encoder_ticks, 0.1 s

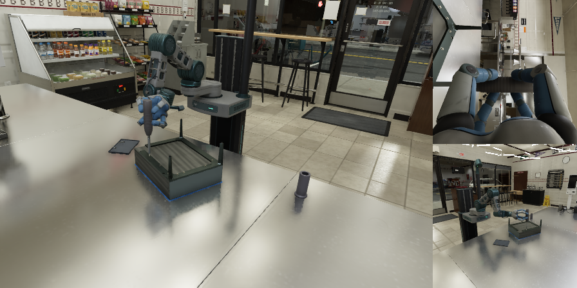R joints 4 -8 50 122 -76 -63 -30, 739 207 1007, 87 49 1, 34 -61 72, 43, tips 0 -32 156, 31 0 156, 0 31 156, -30 0 155. Torso joints 578. Base. Camera 1423 970 1358, -76 -50 -41, -57 82 5
2099,1956,2620,3437,1185,1327,1709,43,0,-32,156,31,0,156,0,31,156,-30,0,155,578,0,0,2048

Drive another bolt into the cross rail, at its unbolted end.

2099,1955,2626,3431,1185,1327,1709,28,1,-14,148,-4,2,137,9,-2,138,-3,2,141,578,0,0,2048
